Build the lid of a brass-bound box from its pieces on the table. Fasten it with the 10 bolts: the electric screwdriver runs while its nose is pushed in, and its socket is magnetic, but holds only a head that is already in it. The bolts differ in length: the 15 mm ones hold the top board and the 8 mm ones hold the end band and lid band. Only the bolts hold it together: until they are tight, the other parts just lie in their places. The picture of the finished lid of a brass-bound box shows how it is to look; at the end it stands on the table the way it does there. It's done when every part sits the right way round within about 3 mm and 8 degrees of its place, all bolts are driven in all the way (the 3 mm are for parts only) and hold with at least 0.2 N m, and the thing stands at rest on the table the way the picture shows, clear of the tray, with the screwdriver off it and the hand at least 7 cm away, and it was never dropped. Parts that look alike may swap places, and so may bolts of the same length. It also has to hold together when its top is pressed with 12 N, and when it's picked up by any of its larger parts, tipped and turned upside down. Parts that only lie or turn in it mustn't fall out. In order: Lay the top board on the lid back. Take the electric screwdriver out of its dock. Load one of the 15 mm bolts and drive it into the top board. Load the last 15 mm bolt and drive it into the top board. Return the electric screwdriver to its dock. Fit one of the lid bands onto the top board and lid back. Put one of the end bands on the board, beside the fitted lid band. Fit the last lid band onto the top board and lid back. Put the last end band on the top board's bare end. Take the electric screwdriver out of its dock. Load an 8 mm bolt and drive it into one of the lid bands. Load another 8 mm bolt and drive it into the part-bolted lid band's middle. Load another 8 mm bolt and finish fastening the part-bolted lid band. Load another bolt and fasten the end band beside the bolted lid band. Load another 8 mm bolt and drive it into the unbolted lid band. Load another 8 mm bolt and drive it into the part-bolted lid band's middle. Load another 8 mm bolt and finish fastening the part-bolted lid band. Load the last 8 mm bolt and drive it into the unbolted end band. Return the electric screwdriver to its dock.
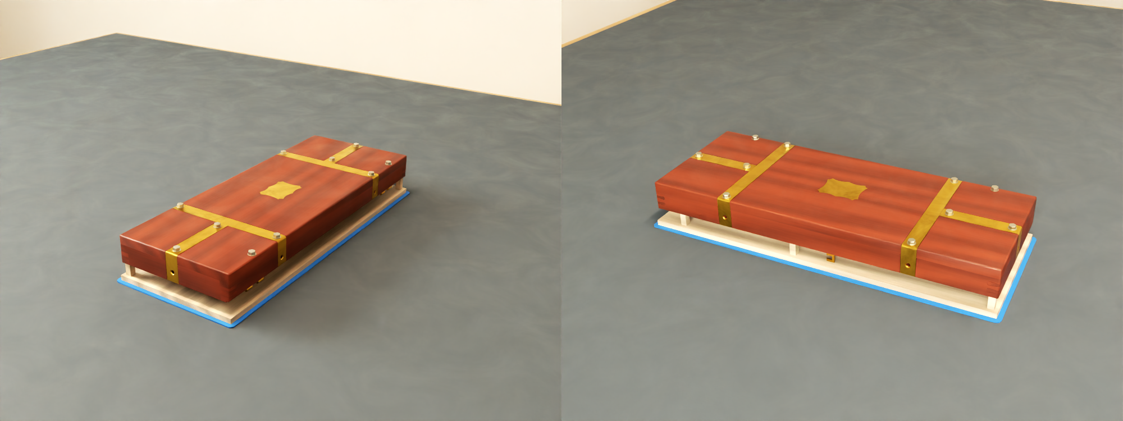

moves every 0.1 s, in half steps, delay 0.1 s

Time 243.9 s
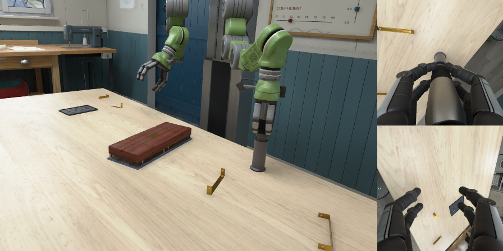C519 R462563588451581467432441456089t518447650i518552650m482552650r482448650e486540680 L561571464500600499533501594013t519516644i518487644m482487644r482515645e555526539

Rt500489497
hold
hold
Rt500501500
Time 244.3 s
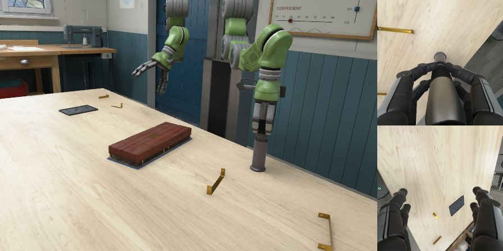C519 R462563588451581467432441456126t518426647i518574647m482574647r482426647e486540680 L561571464500600499533501594013t519516644i518487644m482487644r482515645e555526539

hold
hold
hold
hold
Lr501473486
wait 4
Li501523488m501525487
Li501523488m501525487
Li501523488m501525487
Li501523488m501525487r501473486
Li501523488m501525487r501473486
Li501523488m501525487r501473486
Li501523488m501525487r501473486
Li501523488m501525487r501473486
Li501523488m501525487r501473486
Li501523488m501525487r501473486
Li501523488m501525487r501473486
Li501523488m501525487r501473486
Li501523489m501525488r501473486
Li501523489m501525488r501473486
Li501523489m501525488r501473486
Lt499484493i501524488m501525487r501473486
